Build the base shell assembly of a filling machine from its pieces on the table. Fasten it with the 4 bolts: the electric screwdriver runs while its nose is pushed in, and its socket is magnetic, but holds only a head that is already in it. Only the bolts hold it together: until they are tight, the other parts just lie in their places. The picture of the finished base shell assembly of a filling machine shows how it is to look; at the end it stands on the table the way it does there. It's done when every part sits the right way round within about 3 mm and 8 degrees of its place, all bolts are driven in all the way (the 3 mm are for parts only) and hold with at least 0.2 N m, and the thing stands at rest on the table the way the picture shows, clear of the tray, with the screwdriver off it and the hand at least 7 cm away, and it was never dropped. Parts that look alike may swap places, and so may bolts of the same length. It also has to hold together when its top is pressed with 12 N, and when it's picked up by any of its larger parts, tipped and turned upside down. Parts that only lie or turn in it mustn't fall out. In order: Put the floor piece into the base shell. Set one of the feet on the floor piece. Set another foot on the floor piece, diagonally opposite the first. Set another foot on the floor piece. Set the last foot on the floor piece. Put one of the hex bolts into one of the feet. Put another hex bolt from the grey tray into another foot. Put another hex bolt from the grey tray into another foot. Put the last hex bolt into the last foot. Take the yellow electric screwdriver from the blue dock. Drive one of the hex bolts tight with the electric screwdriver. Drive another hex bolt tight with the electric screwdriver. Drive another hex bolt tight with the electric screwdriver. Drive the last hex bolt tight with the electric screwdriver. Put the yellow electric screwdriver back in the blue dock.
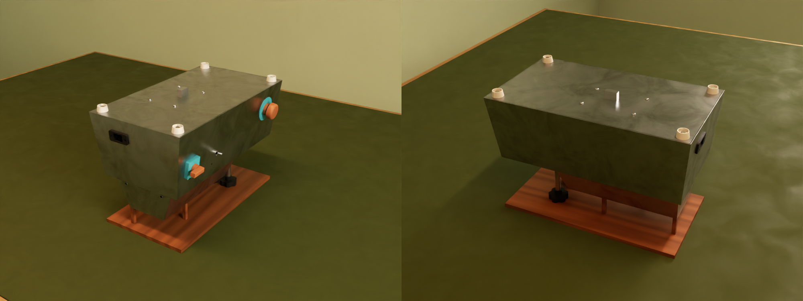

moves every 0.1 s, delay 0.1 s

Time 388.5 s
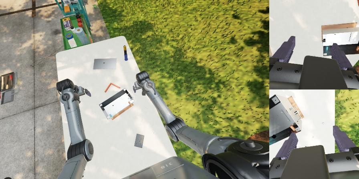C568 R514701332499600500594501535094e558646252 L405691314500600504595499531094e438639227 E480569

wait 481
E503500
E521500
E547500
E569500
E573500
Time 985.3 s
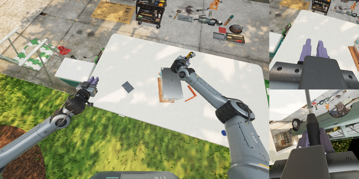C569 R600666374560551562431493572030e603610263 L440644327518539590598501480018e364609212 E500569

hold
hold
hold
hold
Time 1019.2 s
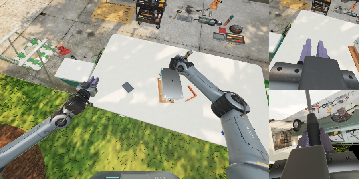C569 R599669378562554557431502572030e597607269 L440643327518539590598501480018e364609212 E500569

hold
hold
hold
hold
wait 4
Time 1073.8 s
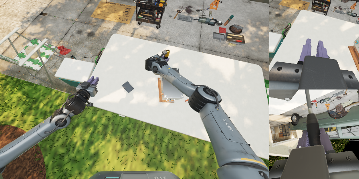C569 R561666377566547558431507572030e573607278 L440644327518539590598501480018e364609212 E500569

R501498499
hold
R501499501
R500500501
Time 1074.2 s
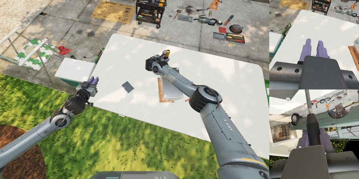C569 R562666377567547558431508572030e574607278 L440644327518539590598501480018e364609212 E500569

hold
R499501500
R499501500
R498501500
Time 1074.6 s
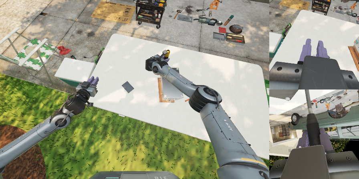C569 R562666377567547558431508572030e573607278 L440644327518539590598501480018e364609212 E500569

R498501499
R499501499
hold
R499501500
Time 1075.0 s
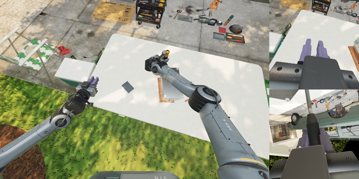C569 R561666377567546559431507572030e573607278 L440644327518539590598501480018e364609212 E500569

R497501499501500499500
R495499498502500497500
R494500498501500497500
R495500499501500497500
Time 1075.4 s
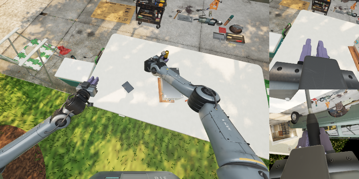C569 R560667377567544559432508572030e572607278 L440644327518539590598501480018e364609212 E500569

R495500499501500496500
R496500500501500497500
R497499500500500498500
hold
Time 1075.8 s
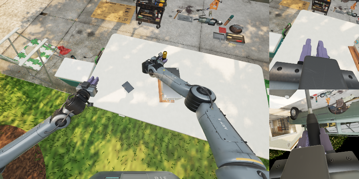C569 R558667376570539560432511573030e568607278 L440644327518539590598501480018e364609212 E500569

hold
hold
hold
hold
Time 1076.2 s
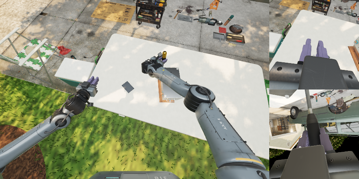C569 R558667376570538560432512573030e568607278 L440644327518539590598501480018e364609212 E500569

hold
hold
hold
hold
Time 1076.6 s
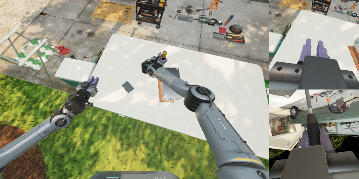C569 R558667376570538560432512573030e568607278 L440644327518539590598501480018e364609212 E500569

R500500500
R500501500
R500501500
R500501500
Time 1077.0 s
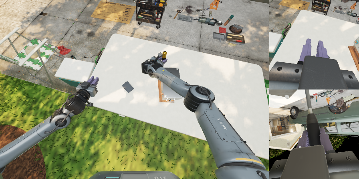C569 R558667376570538560432512573030e567607278 L440644327518539590598501480018e364609212 E500569

hold
hold
hold
hold
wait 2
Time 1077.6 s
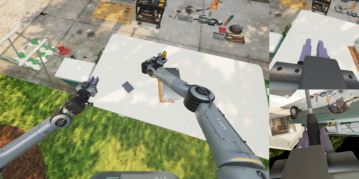C569 R558667376571538560432512573030e567607278 L440644327518539590598501480018e364609212 E500569

hold
hold
R501501500500500501500
R504501501499500504500
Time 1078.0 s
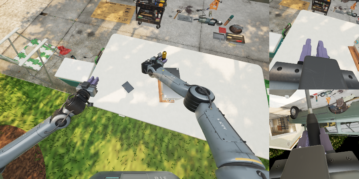C569 R558667376571538560432512573030e567607278 L440644327518539590598501480018e364609212 E500569

R508501501498500507500
R510501501498500509500
R511501501498500509500
R511501502497500509500
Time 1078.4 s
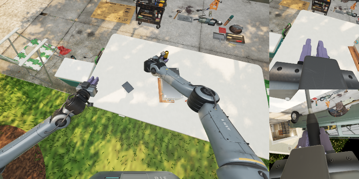C569 R561667377567545559432507573030e573607278 L440644327518539590598501480018e364609212 E500569

R510501502497500508500
R507501500499500505500
hold
hold
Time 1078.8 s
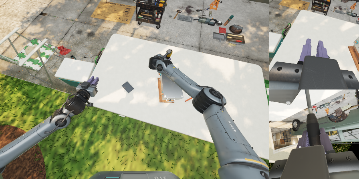C569 R565667377562554558431501572030e579608276 L440644327518539590598501480018e364609212 E500569

R500501500499500500500
hold
hold
hold
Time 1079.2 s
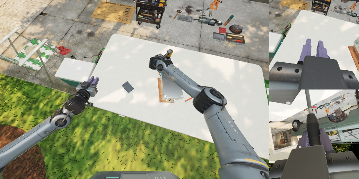C569 R565667378562554557431501572030e579608276 L440644327518539590598501480018e364609212 E500569

hold
hold
hold
hold
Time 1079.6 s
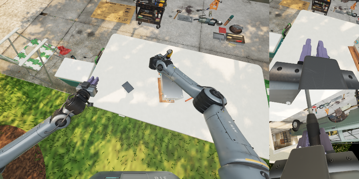C569 R565667377562554558431501572030e579608276 L440644327518539590598501480018e364609212 E500569

hold
R500502500
R500503500
R500504499
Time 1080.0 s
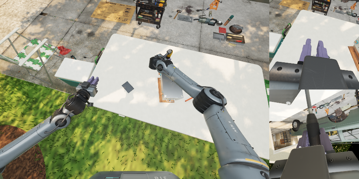C569 R565667377562554558431501572030e578608276 L440644327518539590598501480018e364609212 E500569

hold
hold
R501504500
hold
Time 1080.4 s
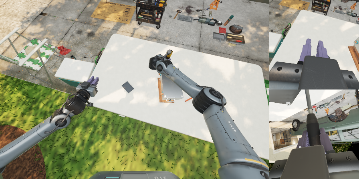C569 R565667378562553558431501572030e578608276 L440644327518539590598501480018e364609212 E500569

R500504499
hold
R500504499
R500504499
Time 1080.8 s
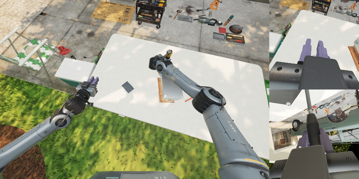C569 R565668378562554557431502572030e578608276 L440644327518539590598501480018e364609212 E500569

hold
R500504499
hold
R501504499
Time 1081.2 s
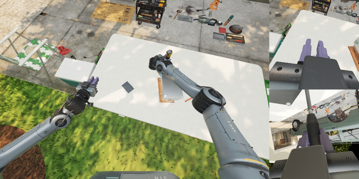C569 R565668378562554558431502572030e578608276 L440644327518539590598501480018e364609212 E500569

R502504499
R503504499
R502504499
hold
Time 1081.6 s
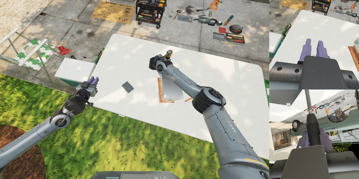C569 R565668378561554558431501572030e578608276 L440643327518539590598501480018e364609212 E500569

R500505499
R499504499
hold
R500504499
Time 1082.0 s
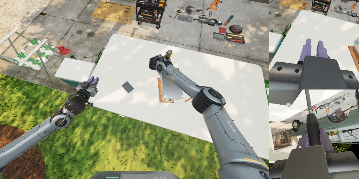C569 R565668378562554557431502572030e578608276 L440644327518539590598501480018e364609212 E500569

hold
hold
hold
R500504499
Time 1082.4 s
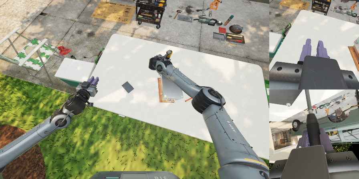C569 R565668378562554557431502572030e577608276 L440643327518539590598501480018e364609212 E500569

R500505499
hold
hold
hold
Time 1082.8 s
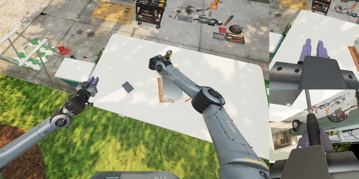C569 R565669378562554557431502573030e577608276 L440643327518539590598501480018e364609212 E500569

hold
hold
R500505499
hold
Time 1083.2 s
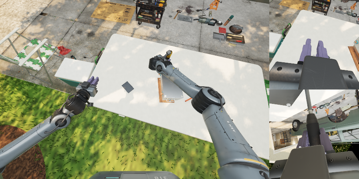C569 R565669378562554557431502572030e577608276 L440643327518539590598501480018e364609212 E500569

hold
hold
hold
hold
